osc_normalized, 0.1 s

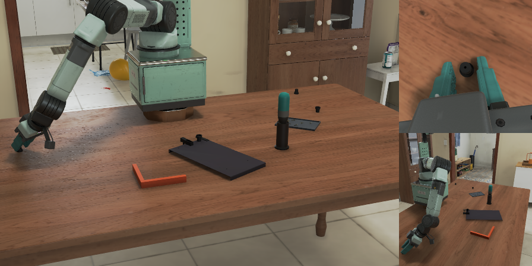R 205 -557 26, -54 -46 -71, -65 76 0, 30. Camera 1975 -529 685, -89 30 -35, 32 95 -1

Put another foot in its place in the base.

[0.004, 0.001, -0.011, 0.000, 0.000, 0.000, 0.35]
